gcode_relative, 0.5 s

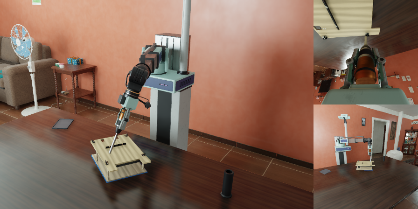R 817 339 253, 37 -16 -92, 48 87 5, 34. Base. Camera 1729 1131 792, -78 -52 -35, -56 83 3

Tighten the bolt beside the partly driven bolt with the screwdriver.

G91 G1 X6.3 Y-0.7 Z-10.2 A0.1 B1.1 C0.0 S0.0
